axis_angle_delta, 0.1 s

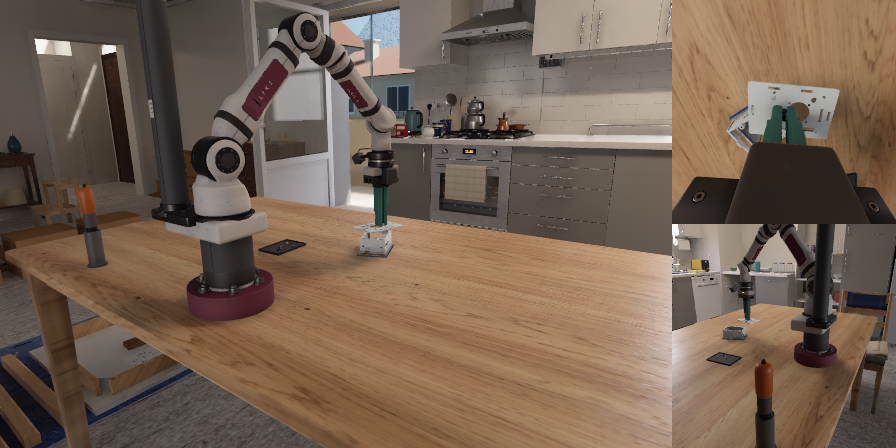R 398 -97 99, -1 0 -100, -96 28 1, 4. Camera -507 -701 372, 74 62 -25, 63 -77 -3

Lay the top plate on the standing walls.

position: 1.1 0.9 0.1; rotation: 0.04 -0.10 0.99 6.5; gripper: 0.0
